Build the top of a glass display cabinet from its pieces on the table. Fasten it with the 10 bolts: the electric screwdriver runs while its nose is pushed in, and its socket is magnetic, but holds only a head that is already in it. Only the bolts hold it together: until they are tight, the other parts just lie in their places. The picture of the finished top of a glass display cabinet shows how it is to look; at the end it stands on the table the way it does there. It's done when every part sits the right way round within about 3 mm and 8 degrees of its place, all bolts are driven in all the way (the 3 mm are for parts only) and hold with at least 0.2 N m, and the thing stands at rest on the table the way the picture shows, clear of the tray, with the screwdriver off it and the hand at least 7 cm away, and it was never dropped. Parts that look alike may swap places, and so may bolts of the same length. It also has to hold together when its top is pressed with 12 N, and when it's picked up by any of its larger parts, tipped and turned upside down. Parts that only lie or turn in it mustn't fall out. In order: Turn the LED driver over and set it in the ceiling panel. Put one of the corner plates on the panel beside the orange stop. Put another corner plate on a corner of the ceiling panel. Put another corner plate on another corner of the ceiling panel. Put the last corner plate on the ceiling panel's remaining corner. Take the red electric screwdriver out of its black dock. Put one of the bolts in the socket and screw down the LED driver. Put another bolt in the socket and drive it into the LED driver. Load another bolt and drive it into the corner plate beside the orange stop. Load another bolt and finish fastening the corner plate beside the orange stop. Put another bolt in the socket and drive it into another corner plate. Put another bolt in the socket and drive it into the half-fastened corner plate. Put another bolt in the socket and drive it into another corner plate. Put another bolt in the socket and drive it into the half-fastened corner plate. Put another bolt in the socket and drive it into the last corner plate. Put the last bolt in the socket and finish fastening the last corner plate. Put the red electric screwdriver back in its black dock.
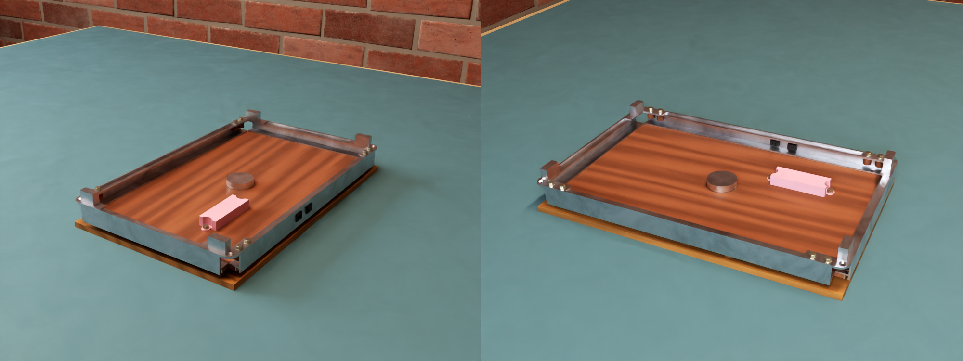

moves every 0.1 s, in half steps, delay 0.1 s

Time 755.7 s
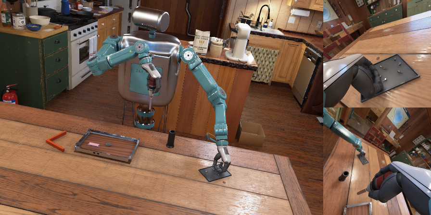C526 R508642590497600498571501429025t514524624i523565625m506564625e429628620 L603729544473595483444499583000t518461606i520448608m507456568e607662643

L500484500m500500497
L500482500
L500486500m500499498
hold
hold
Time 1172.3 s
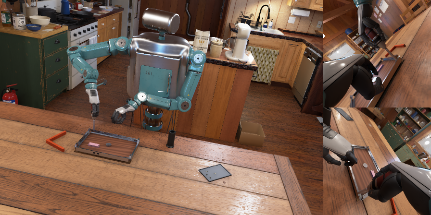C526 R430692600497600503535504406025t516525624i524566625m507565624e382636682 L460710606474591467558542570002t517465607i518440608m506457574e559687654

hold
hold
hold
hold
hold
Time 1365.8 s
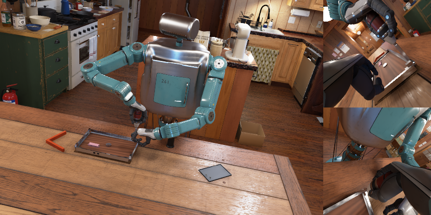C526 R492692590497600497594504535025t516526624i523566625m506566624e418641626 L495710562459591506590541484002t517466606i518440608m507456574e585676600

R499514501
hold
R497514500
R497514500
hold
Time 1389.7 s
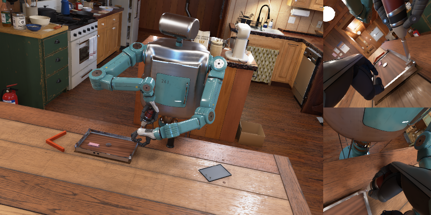C526 R503691594460590484585543531025t516526624i524566625m506566624e434643608 L494710562459591507590541484002t517466606i518440608m507456574e585676600

hold
hold
hold
hold
hold
hold
hold
hold
hold
hold
hold
hold
hold
hold
hold
hold
hold
hold
Rt503533487
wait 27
L506486497503496500500
Rt504533487 L516468494507488499500t500499500i500501500e526502496
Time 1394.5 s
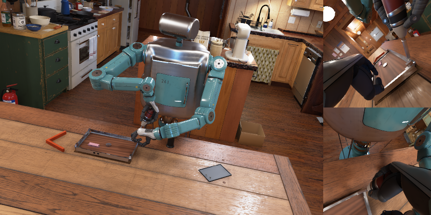C526 R503691594460590484585543531025t516526624i524566625m507566624e434643608 L495710562459591507590541484002t517466606i518440608m507456574e585676600

L535464488514474495500t500495500i500505500e553504493
R503496500t503533487 L555470483525460491500e580502490
R506480497500504500500 L573484477532446490500i501505500e596500496
R510460493499508499500 L588496472534436490500i501505500
R524446481497516494500 L595502471533432489500
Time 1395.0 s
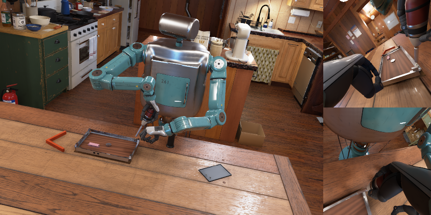C526 R504688593460590485585543530025t517526624i524566625m507566624e434642607 L508703557462592510591535523000t518461606i519446608m507456574e601677598

R538444471496526490500 L595502471530432486500t500497500
R552446459495538486500 L595502468525434486500t500496500
R559448452494546481500 L597500467522434486500t500498498i500503498
R565450447493552480500 L598498468519436485500t501497497i501505497m500500497
R566452445493554480500 L596500469516438485500i501505497
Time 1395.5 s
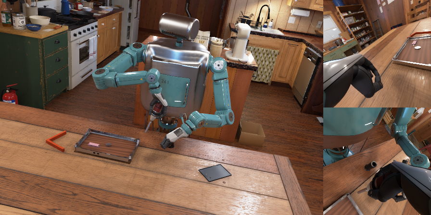C526 R516675584468594492595532500025t517525624i524566625m507566624e440638601 L533703549466594511561513578000t517460606i519448608m507456574e616680608

R565452447495552480500i498488497 L596504469512438486500m500500497
R564448448495548480500 L596508469509436486500m500500497
R559444449494544481500 L598512471508436488500m500500497
R555438450495542483500e542470472 L599514472506436489500m500500497
R552436453497538484500 L599520475503434492500m500500497
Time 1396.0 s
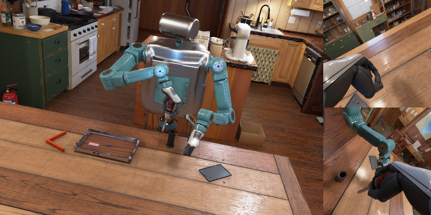C526 R533661570483599499589515456026t517526624i524566625m507566624e451635593 L559705541472596502509501600000t518460606i520449608m507456569e621682616

R550438454498534486500i498487496 L595526476502432493500m500500497
R546442458498528489500t502533487 L590536480499430496500m500500497
R537444461498522491500 L586544482497430500500
R530450468499518493500 L576550485494434503500
R524458473499516493500 L564550491494438505500
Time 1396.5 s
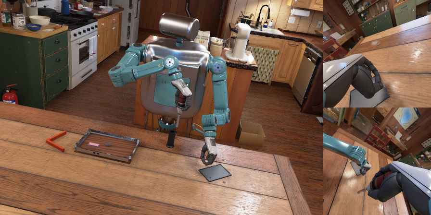C526 R546645558494600502574505433025t517526624i524566625m507566624e465625587 L585714534479596484445502583000t518460606i520449608m507456564e615686626

R515474484499510496500 L551548497495446507500e476508519
R506488495 L538546498494454508500
L523532498496470504500
L507516502499488501500
hold
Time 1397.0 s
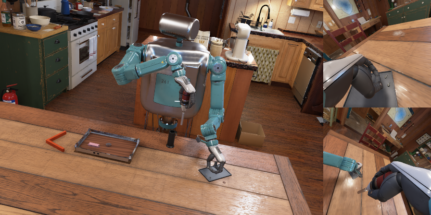C526 R548642556496600502571504430025t517526624i524566625m507566624e468623586 L594723532481594473420501560000t518460606i520449608m507456564e610688630

hold
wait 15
Rt501533487
hold
hold
Rt502533487
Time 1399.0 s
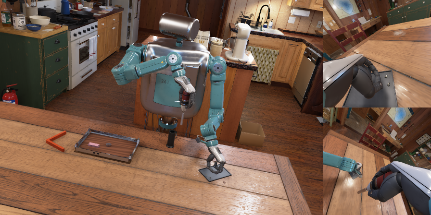C526 R548642556496600501571504430025t516526624i524566625m507566624e468623586 L594723533481594473421501561000t518460606i520449608m507456564e610688630

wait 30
L499500496e505498493
L496502493500498500500
L493502490e504496486
Rt503533487 L493502490500498500500
L496504490500498500500e505496485
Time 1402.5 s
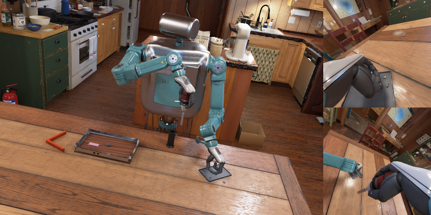C526 R548642556496600501571504430025t516526624i524566625m507566624e468623586 L593723531481594473420502560000t518460606i520449608m507456564e611687627

L496504490500496500500
L495502488
L493502490500498500500
Rt502533487 L493502490e498498489
L495504491500498500500
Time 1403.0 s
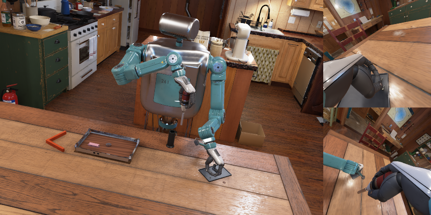C526 R548642556496600501571504430025t517526624i524566625m507566624e468623586 L592724528482594472419502558000t518460606i520449608m507456564e610687624

L495504491500496500500
L493504493e501496489
L496504493
L498504491500498500500e511494485
L496504493
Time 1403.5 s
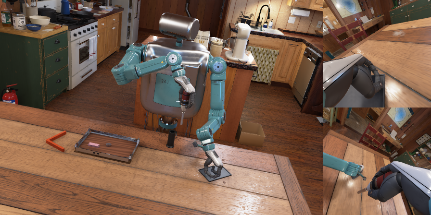C526 R548642556496600501571504430025t517526624i524566625m507566624e468623586 L591725526483594472417502556000t518460606i520449608m507456564e610686620

L497504494
L499504496
L497504497
L499504499
L499502499500498500500
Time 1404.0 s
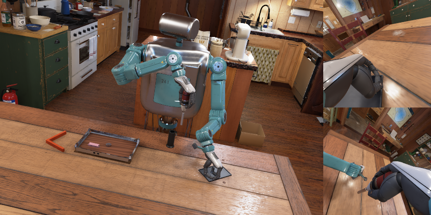C526 R548642556496600501571504430025t517526624i524566625m507566624e468623586 L590726524483594472417502556000t518460606i520449608m507456564e610685619

L499502499
Rm498485494 L499504499
hold
L501502499
L501504499
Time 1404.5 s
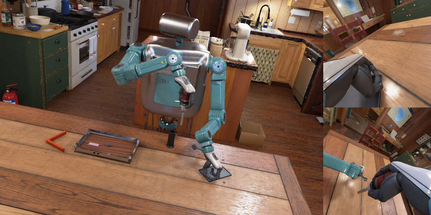C526 R548642556496600501571504430025t517526624i524566625m506566624e468623586 L590727524483594472416502555000t518460606i520449608m507456564e609685619

hold
L500502500
L500502500
L501504501
hold
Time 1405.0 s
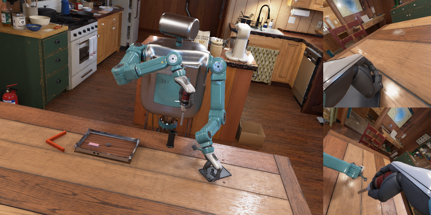C526 R548642556496600501571504430025t517526624i524566625m506566624e468623586 L590728524483594472417502555000t518460606i520449607m507456564e609685619

hold
L500500500
Rt501533487
hold
hold
hold
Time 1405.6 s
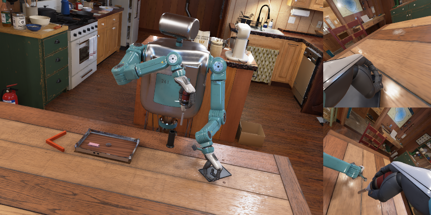C526 R548642556496600501571504430025t516526624i524566625m506566624e468623586 L590728524483594472417502555000t518460606i520450607m507456564e609685619

hold
Lm500499500
hold
L503500503
L505498509
L508498515
L509498516
L509500516
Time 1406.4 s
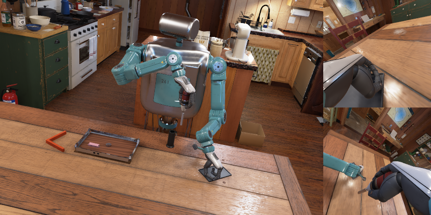C526 R548642556496600501571504430025t516526624i524566625m505566624e468623586 L591728526483594472417502555000t518460606i520450607m507455564e610686621

L510502518
L509500516
L511502515
L511502515
L510502518
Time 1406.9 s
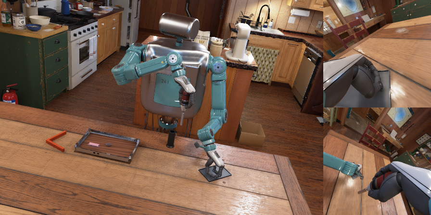C526 R548642556496600501571504430025t516526624i524566625m505566624e468623586 L594728530483594472417502555000t518460606i520450607m507455564e613686625

L510502518
L512500516
L512500516
Rt501533487 L511500515
L511500515
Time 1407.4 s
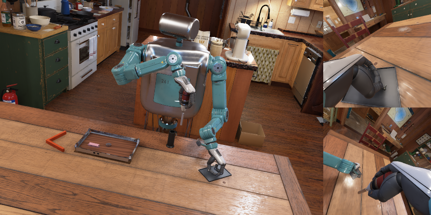C526 R548642556496600501571504430025t516526624i524566625m505566624e468623586 L597728535483594472417502555000t518460606i520450607m507455564e616687630

L511500515
L508500512
hold
L500496500
L501486499
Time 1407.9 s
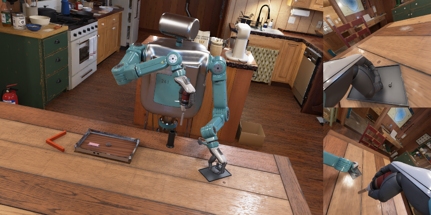C526 R548642556496600501571504430025t516526624i524566625m505566624e468623586 L599728537483594472417502555000t518460606i520450607m507455564e617687632

L504478504
L512480516
L516486523501502501500e526494520
L517496528503502503500
L513500523
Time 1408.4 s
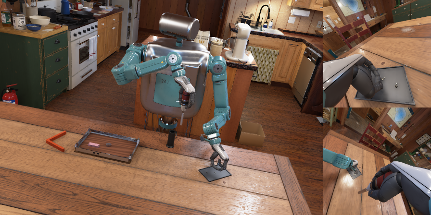C526 R548642556496600501571504430025t516526624i524566625m505566624e468623586 L602724541482594473417500556000t518460606i520450607m507455564e621686636

L505496512
L500494503
hold
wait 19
Ri497487496
hold
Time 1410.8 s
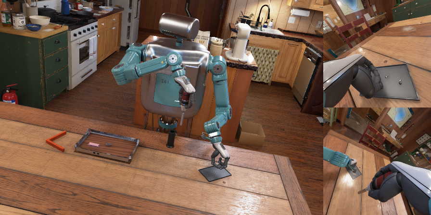C526 R548642556496600501571504430025t516526624i524566625m505566624e468623586 L602723543482595473417500556000t518460606i520450607m507455564e622686637

Ri498487496
hold
hold
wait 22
Rt501533487
hold
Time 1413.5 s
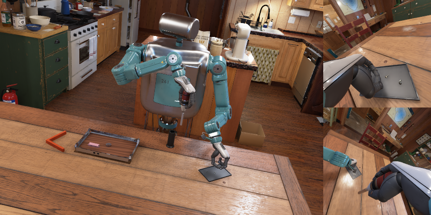C526 R548642556496600501571504430025t515526624i523566625m505566624e468623586 L602723543482595473417500556000t518460606i520450607m507455564e622686637

hold
Rm501485493
hold
hold
Rm499486494 L502494496503516500500
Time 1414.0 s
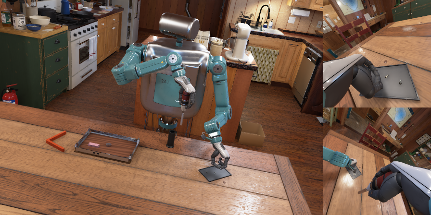C526 R548642556496600501571504430026t515526624i524566625m507566624e468623586 L602723543482595473417500556000t518460606i520450607m507455564e622686637

L502488490506538500500
Rt502533487 L504484486510558499500
L502482485510570499500e592450468
L500480482510580502500
L498482480508584503500
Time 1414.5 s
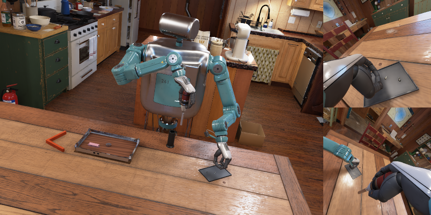C526 R548642556496600501571504430025t515526624i524566625m507566624e468623586 L602720541474596490449496586000t518460606i520450607m507455564e641676631

L498484480507586505500
Rt503533487 L497490481507586507500
L498494480504586510500
L500498479501584510500
L498504480497582511500e475494439
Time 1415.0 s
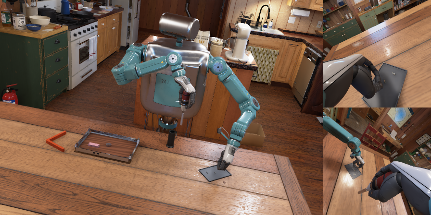C526 R548642556496600501571504430025t515526624i524566625m507566624e468623586 L602717537472595515517489598000t518460606i520450607m507455564e653662618

L495510483495580510500
L494516487492574510500
Rm499485493 L495520488491566508500
L495520491493558507500
L496518493493548504500
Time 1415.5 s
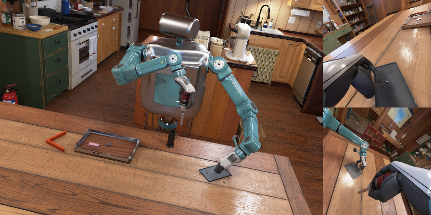C526 R548642556496600501571504430025t515526624i524566625m507566624e468623586 L601721534479594528576497565000t518460606i520450607m507455564e642662602

Rt503533487 L497512494496532501500
L499506499
hold
hold
hold
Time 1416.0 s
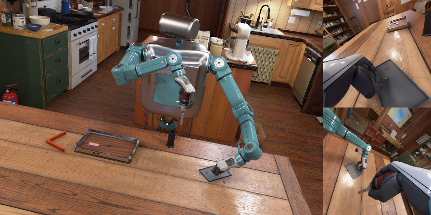C526 R548642556496600501571504430025t515526624i524566625m506566624e468623586 L601723533484594530590501545000t518460606i520450607m507455564e634660594

hold
hold
hold
Rt503533487
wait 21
Rt504533487
hold
Rt503533487
hold
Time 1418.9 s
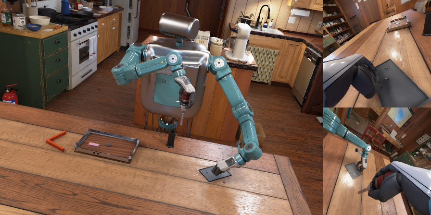C526 R548642556496600501571504430025t516526624i524566625m506566624e468623586 L601723533484594530589500545000t518460606i520450607m507455564e635661594

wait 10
Rm500486494
Rt502533487
hold
hold
hold
hold
hold
hold
hold
L500502500
L498504504
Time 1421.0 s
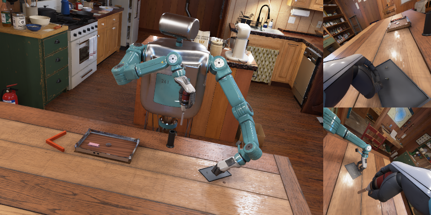C526 R548642556496600501571504430026t516526624i524566625m507566624e468623586 L601723533484594530589500545000t518460606i520450607m507455564e635661594

L497506506
L498506507500502500500
L497508506
L497508506
L497508503
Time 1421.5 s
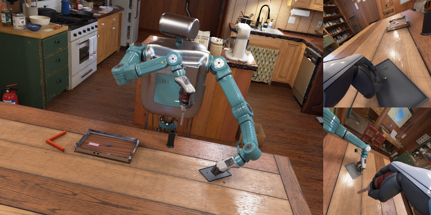C526 R548642556496600501571504430026t516526624i524566625m507566624e468623586 L601725534485594530590501544000t518460606i520450607m507455564e635661594

L499508501
L499508501
L500496500
hold
hold
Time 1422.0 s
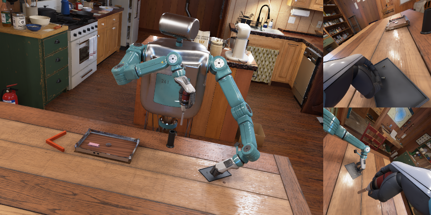C526 R548642556496600501571504430026t516526624i524566625m507566624e468623586 L600726535485594530590501544000t518460606i520450607m507455564e634662595

hold
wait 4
L500504503
L498510504
L495510510
L492506515
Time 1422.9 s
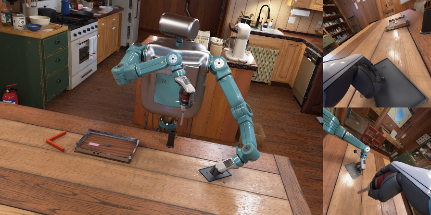C526 R548642556496600501571504430026t516526624i524566625m507566624e468623586 L600727536485594530590501544000t518460606i520450607m507455564e634662595

L493502517
L492500515
L494500511
hold
L503494497t500497499i500502499m500501501
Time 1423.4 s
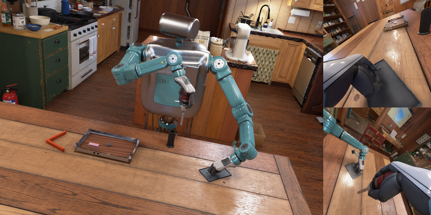C526 R548642556496600501571504430026t516526624i524566625m507566624e468623586 L598727539485594530590500544000t518460606i520450607m507455564e636664599

L508484490t500501500i499497500m500501505
L509480483500502500500t500504500i499492500m500502508
L511484482500502497500t500505500i499492500m499500508
L509490486
L506492495m500500502
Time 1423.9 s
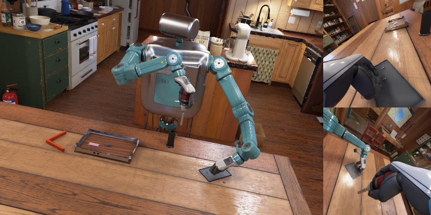C526 R548642556496600501571504430026t516526624i524566625m507566624e468623586 L600724535486594530590499543001t518464606i518441607m506456573e636661595

L503496500501500499500m500500501
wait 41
Ri498488496
hold
hold
hold
hold
hold
hold
hold
hold
hold
L499500501500502500500
L497502506500506500500
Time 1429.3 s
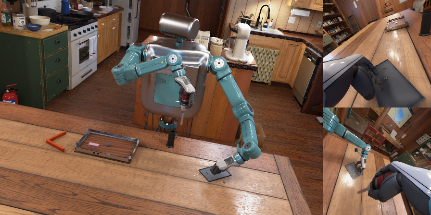C526 R548642556496600501571504430026t516526624i524566625m507566624e468623586 L601723535487594531590499543002t518465606i518441608m506456574e636661595

L494506508500508500500
L494506508500510500500
L495506507500510500500
L495506507500508500500
L495508507500508500500
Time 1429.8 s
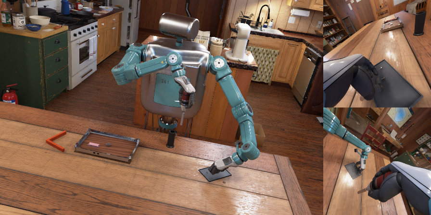C526 R548642556496600501571504430026t516526624i524566625m507566624e468623586 L600725537489594532594499535002t518465606i518441608m506456574e634661594

L497508508500506500500
L497508506500506500500
L498510504
L499510501500502500500
L499508501
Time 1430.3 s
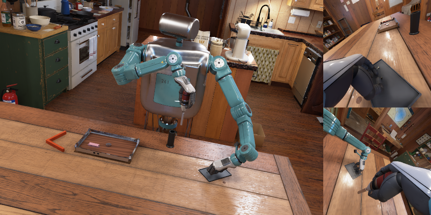C526 R548642556496600501571504430026t516526624i524566625m507566624e468623586 L599727538490594532595499531002t518465606i518441608m506456574e633662594

Rm498486494 L497506500
hold
Rm499486494 L500502500
L501502499
L501504499
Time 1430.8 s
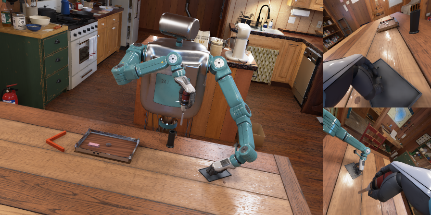C526 R548642556496600501571504430025t516526624i523566625m506566624e468623586 L599728538491594532595499531002t518465606i518441608m506456574e632662593

L500504500
L501504501
L500500500
Lt500501501
hold
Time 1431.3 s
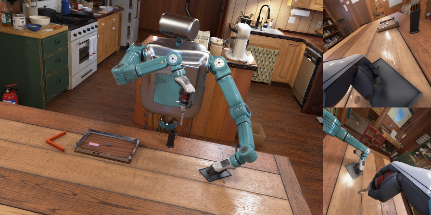C526 R548642556496600501571504430025t516526624i523566625m506566624e468623586 L599729538491594532595499531002t518465606i518441607m506456574e632662593

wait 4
L501502501
Rt501533487 L501504501
L501506501
hold
hold
hold
